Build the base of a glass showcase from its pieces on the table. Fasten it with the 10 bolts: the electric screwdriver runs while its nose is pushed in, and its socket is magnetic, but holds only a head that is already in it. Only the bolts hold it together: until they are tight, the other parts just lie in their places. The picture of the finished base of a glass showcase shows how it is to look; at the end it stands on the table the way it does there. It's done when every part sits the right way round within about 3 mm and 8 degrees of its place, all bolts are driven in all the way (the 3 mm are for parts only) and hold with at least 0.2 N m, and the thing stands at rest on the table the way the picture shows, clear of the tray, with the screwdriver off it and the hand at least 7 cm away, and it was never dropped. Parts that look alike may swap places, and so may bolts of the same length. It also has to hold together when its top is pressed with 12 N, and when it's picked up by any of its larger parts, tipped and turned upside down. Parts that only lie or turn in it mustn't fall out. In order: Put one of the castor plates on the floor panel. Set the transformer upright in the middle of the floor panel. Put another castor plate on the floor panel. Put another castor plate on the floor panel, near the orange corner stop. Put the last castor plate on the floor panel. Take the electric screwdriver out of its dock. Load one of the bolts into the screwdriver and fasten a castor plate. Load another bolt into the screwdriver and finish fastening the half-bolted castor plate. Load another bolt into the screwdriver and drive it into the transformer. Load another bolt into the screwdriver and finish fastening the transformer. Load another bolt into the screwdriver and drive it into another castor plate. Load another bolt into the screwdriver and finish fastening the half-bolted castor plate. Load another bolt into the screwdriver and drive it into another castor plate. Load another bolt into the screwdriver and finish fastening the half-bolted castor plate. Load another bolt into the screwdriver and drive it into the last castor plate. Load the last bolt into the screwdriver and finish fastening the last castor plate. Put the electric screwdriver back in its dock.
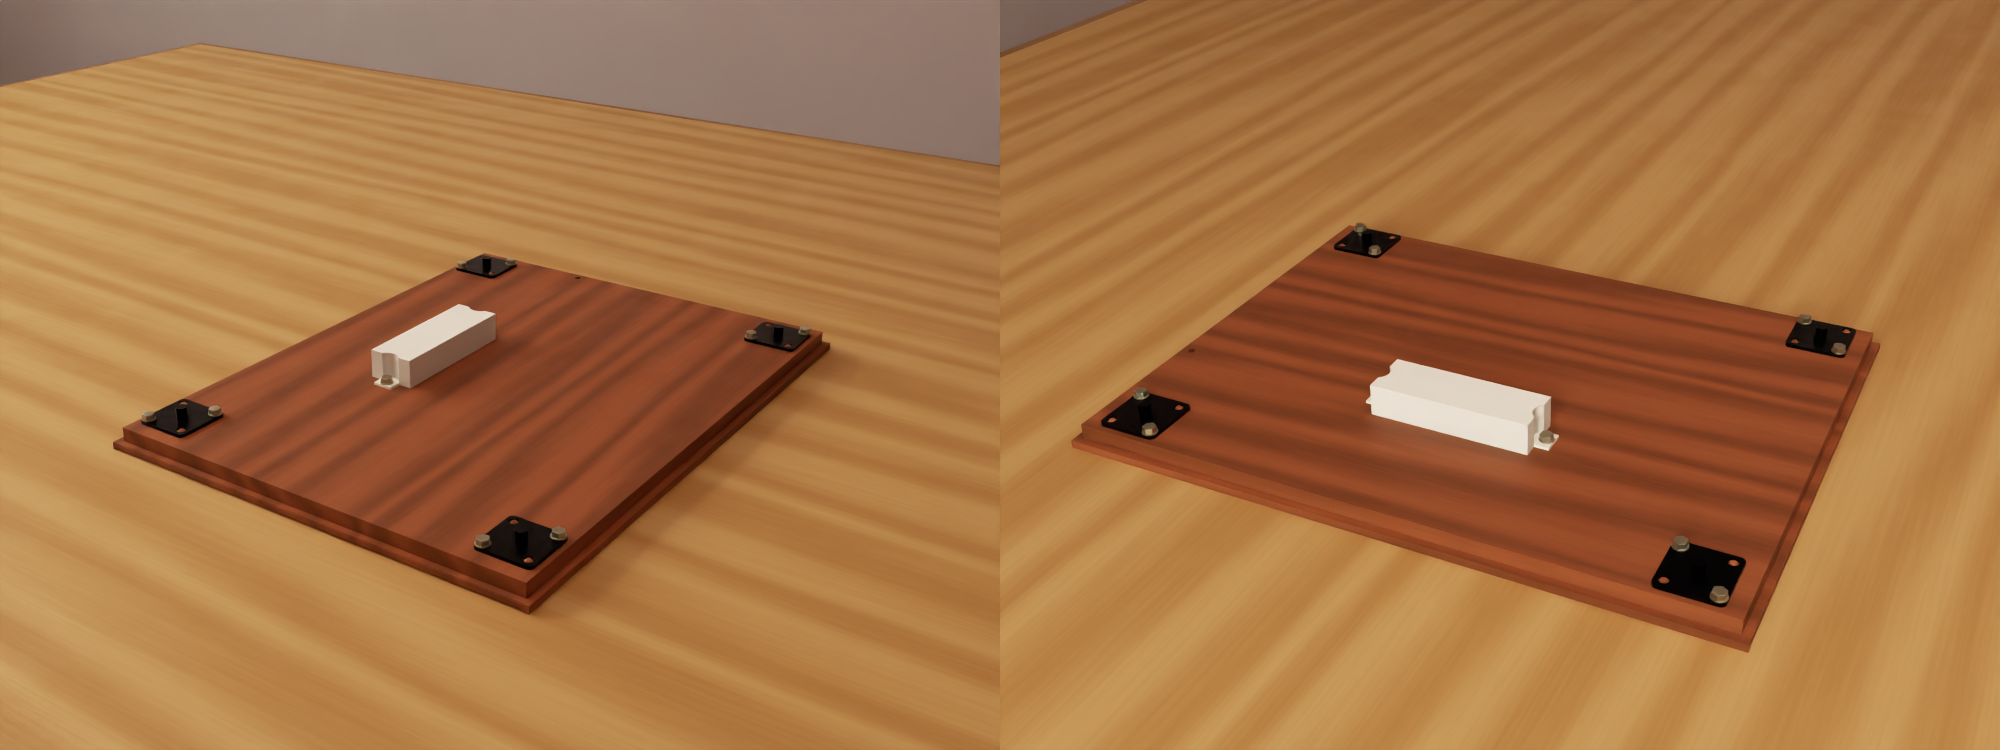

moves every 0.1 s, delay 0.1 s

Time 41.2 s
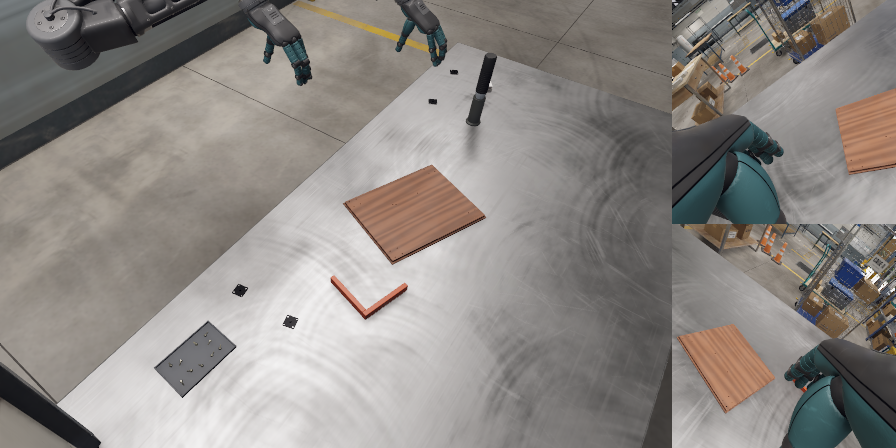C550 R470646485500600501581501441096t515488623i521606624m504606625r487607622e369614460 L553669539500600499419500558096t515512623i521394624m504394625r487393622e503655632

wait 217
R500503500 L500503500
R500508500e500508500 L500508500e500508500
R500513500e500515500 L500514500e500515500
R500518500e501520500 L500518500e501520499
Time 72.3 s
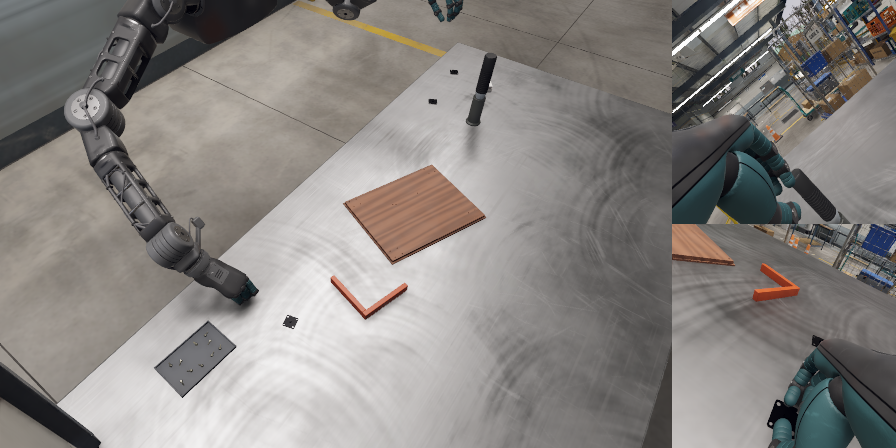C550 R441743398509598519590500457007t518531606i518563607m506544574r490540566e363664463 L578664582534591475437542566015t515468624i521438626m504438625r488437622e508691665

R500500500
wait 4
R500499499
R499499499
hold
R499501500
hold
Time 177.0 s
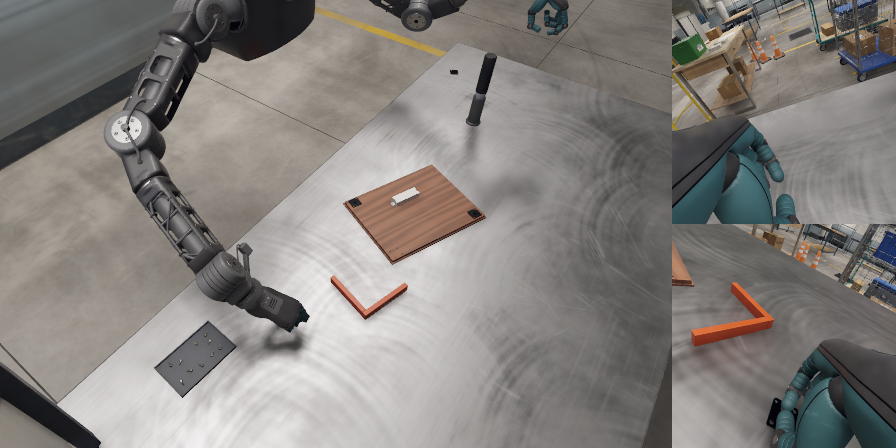C550 R472737377508598520593500464000t518539605i519555607m507545563r490543556e393661440 L640664555492598480408500538007t518468606i518437608m506456574r490459566e562673612

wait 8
Rt501505498
hold
hold
hold
hold
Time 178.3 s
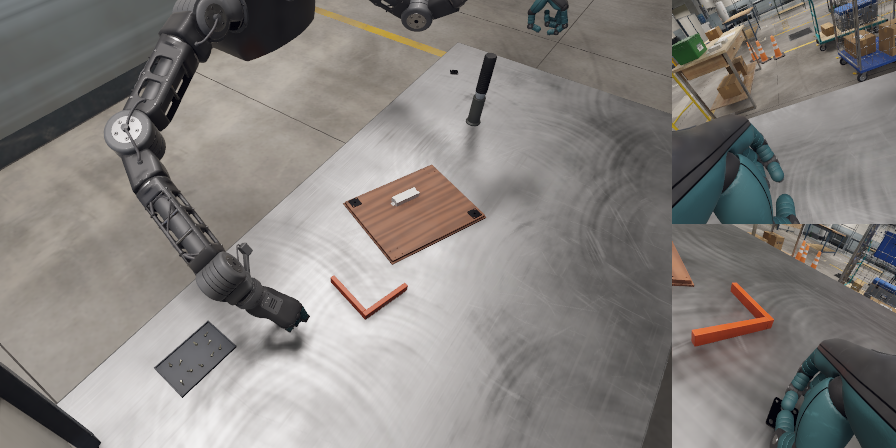C550 R472737377507598520593500464000t518539605i519555607m507545563r490543556e393661440 L640664555492598480408500538007t518468606i518437608m506456574r490459566e562673612

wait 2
R502500501 L498502503
R504500503500501500500 L496505507500499500500
R509499507500503500500 L492511515500498500500
R513498511500505500500i501494497 L488517524500497500500
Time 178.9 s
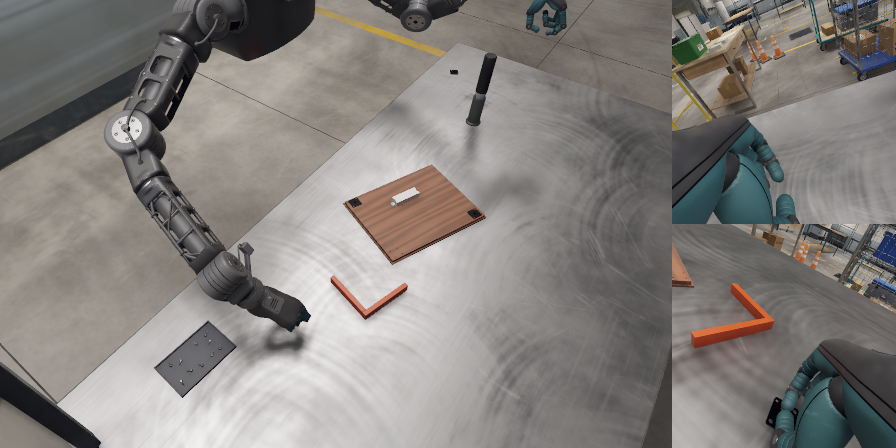C550 R473737377508598520593500464000t518539605i519555607m507545563r490543556e393661440 L640665557492598480407500538007t518468606i518437608m506456574r490459566e562674613

R519497516500506500500 L483523531500495500500
R523497520500508500500 L479527536500493500500
R526496521500509500500 L478529538500490501500
R527495522500509500500 L479529538500488501500
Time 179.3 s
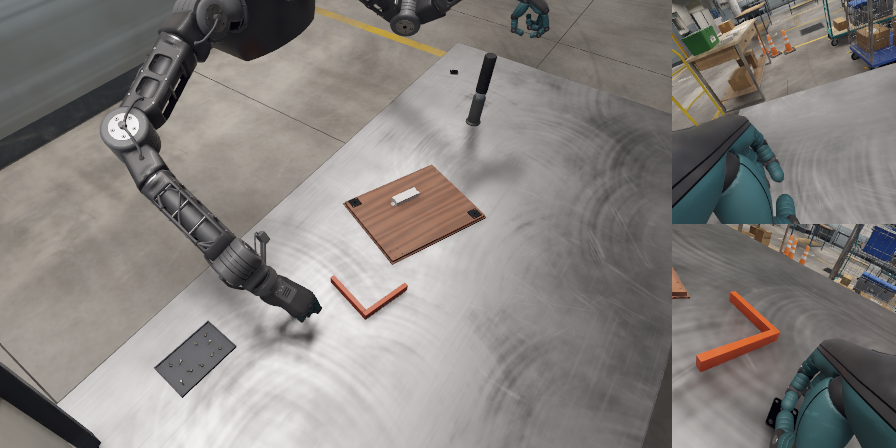C550 R480736383509598519589500455000t518539606i519555607m507545563r490543556e391659440 L633674569494598479405501531007t518468606i518437608m506456574r490459566e553684623

R528496523500509500500 L481530537500485500500
R527497523500510500500 L482532538501482500500
R526498524501510499500 L481535538501479501500
R526498525501510499500 L480536537500477501500
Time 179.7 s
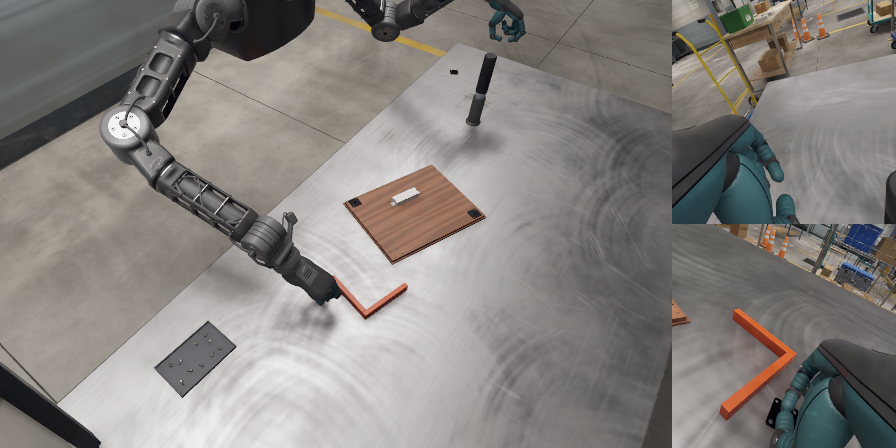C550 R492734393511598517583500444000t518539606i519555607m507545563r490543556e392658439 L625687585498598478400501510007t518468606i518437608m506456574r490459566e538694634

R526500525500510500500 L481536536500475500500
R527501525500510500500 L483534536501473500500
R528502524500510500500 L484534535501472500500
R529502523500510500500 L485534535501471500500
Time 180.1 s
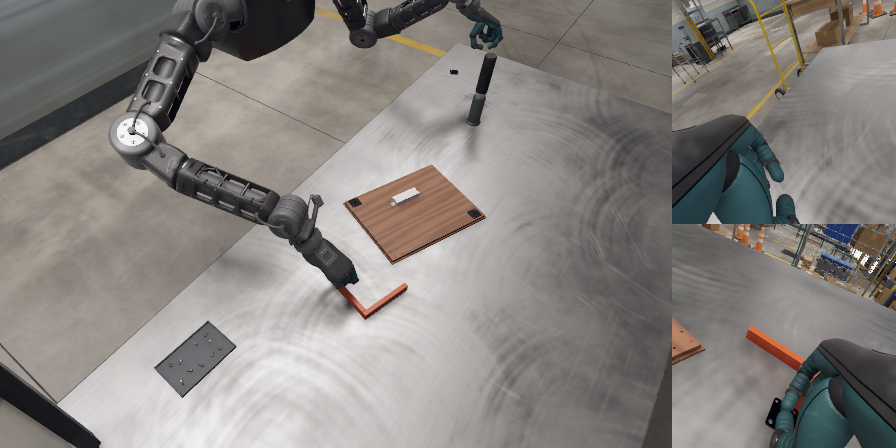C550 R503734403514598516574501432000t518539606i519555607m507545563r490543556e395663440 L617702601506598479404500474007t518468606i518437608m506456574r490459566e521703638

R528502523500510500500e520520504 L484534532500470500500
R529502523500510500500 L483531529500469500500
R528502523500510500500 L484531526501469501500
R527502525500509500500 L486531523501470501500e483506486
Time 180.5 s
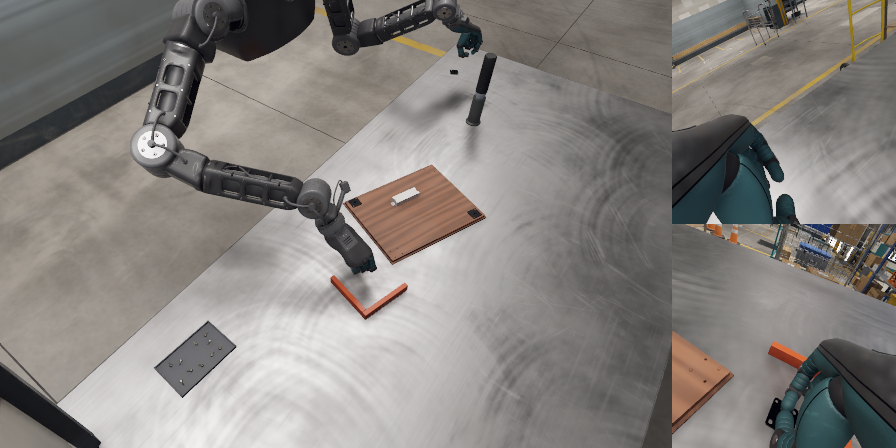C550 R515735413516598514563501422000t518539606i519555607m507545563r490543556e403672442 L610716615515597483424500435007t518468606i518437608m506456574r490459566e506708634

R526501525499509500500 L487531522500470500500e489502497
R526501524499509500500 L487530523500470500500
R524501521500508500500 L489526522501472500500e498501497
R520500516500507500500 L490523518501475501500e502499502
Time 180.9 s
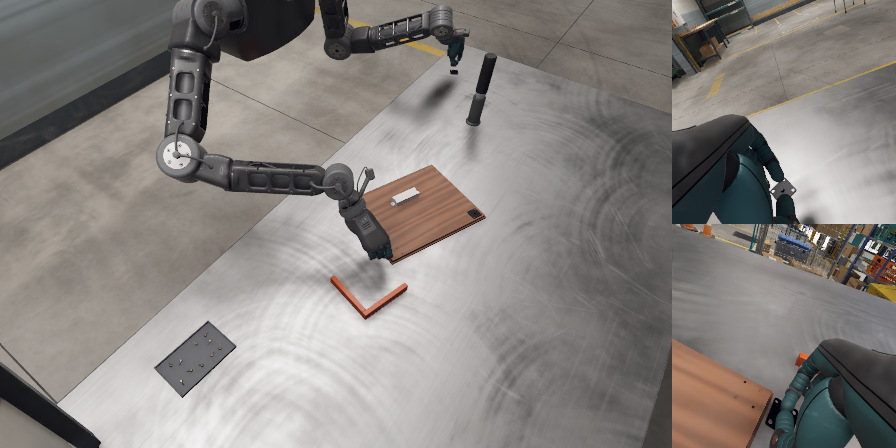C550 R525736422518598511553500415000t518539606i519555607m507545563r490543556e414681446 L605727624520598490454500411007t518468606i518437608m506456574r490459566e501710631

R514499510500505500500 L492517514500481501500
R509500508500504500500 L494511510500487500500
R505500504 L496507505500492500500
L498503502
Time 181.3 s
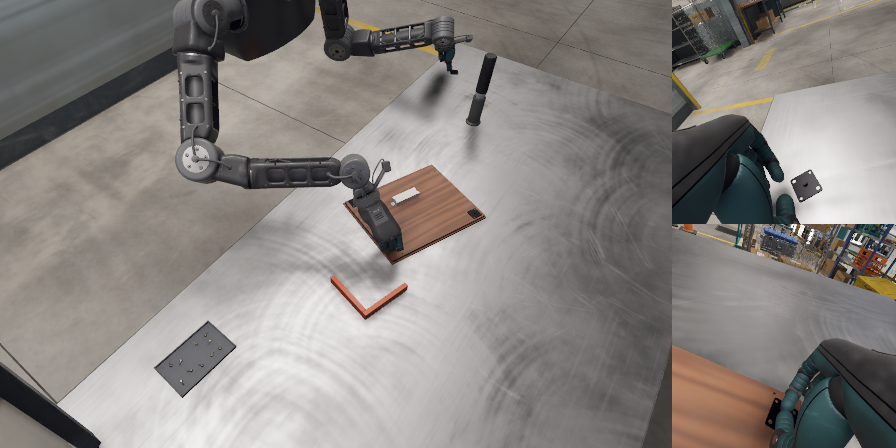C550 R533736429519598510545500410000t518539606i519555607m507545563r490543556e421685449 L601736632521598497487500401007t518468606i518437608m506456574r490459566e501710630

hold
hold
hold
hold
hold
